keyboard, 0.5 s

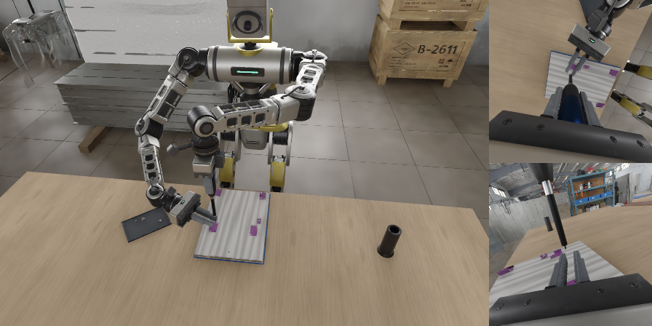R -125 758 646, 90 12 -43, -43 0 -90, 13. L -113 604 644, 0 100 0, 13 0 99, 31. Base. Camera 1590, -2 63 77, 100 3 0

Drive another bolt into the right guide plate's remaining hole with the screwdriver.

R> a76 f5 w29 i7 q2 j24 L> a1 f3 w99 x30
